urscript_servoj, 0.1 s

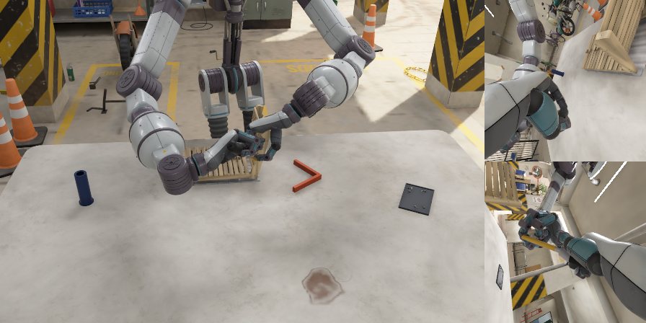R joints 48 38 -31 56 -30 88 37, 750 -277 272, 50 83 -24, -55 52 65, 0, tips 86 117 98, 31 58 101, 7 49 87. L joints 65 11 -68 77 94 -62 -98, 646 -247 188, 31 -43 -85, 73 68 -8, 0, tips 25 -51 133, 28 -66 135, 9 -55 81. Torso joints 560. Base. Camera 1711 -815 966, -75 37 -54, 44 90 0
servoj([0.8405, 0.6672, -0.5402, 0.9722, -0.5261, 1.5387, 0.6435]) # right
rq_move(255) # right
set_thumb([0.086, 0.117, 0.098]) # right
set_index([0.031, 0.058, 0.101]) # right
set_middle([0.007, 0.049, 0.087]) # right
servoj([1.1360, 0.1944, -1.1823, 1.3464, 1.6446, -1.0807, -1.7066]) # left
rq_move(255) # left
set_thumb([0.025, -0.051, 0.133]) # left
set_index([0.028, -0.066, 0.135]) # left
set_middle([0.009, -0.055, 0.081]) # left
set_torso([0.560])
set_base([0.000, 0.000, 0.0000])

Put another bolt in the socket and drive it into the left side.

servoj([0.8294, 0.6694, -0.5363, 0.9864, -0.5227, 1.5223, 0.6444]) # right
set_thumb([0.083, 0.118, 0.098]) # right
set_index([0.031, 0.058, 0.096]) # right
set_middle([0.007, 0.051, 0.081]) # right
servoj([1.1397, 0.1888, -1.1817, 1.3388, 1.6453, -1.0820, -1.7065]) # left
set_thumb([0.025, -0.056, 0.130]) # left
set_index([0.029, -0.062, 0.133]) # left
set_middle([0.009, -0.056, 0.079]) # left
